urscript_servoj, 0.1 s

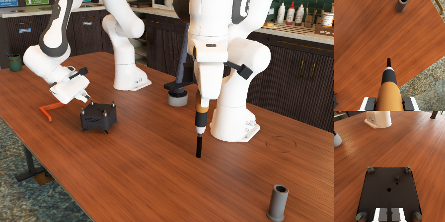R joints 11 22 11 127 53 64 35, 459 -68 889, -49 63 -61, 79 61 0, 5. L joints 4 -21 -28 139 -11 60 -58, 455 546 1087, 0 0 -100, 67 74 0, 35. Camera 975 980 1368, -61 -66 -43, -74 67 1
servoj([0.1841, 0.3829, 0.1915, 2.2189, 0.9272, 1.1083, 0.6035]) # right
rq_move(238) # right
servoj([0.0771, -0.3720, -0.4883, 2.4315, -0.1972, 1.0467, -1.0202]) # left
rq_move(145) # left

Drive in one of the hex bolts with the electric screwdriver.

servoj([0.1318, 0.4582, 0.2020, 2.1696, 0.9739, 1.2392, 0.5538]) # right
rq_move(230) # right
servoj([0.1302, -0.3568, -0.4245, 2.4181, -0.1629, 1.0508, -0.9707]) # left
rq_move(164) # left
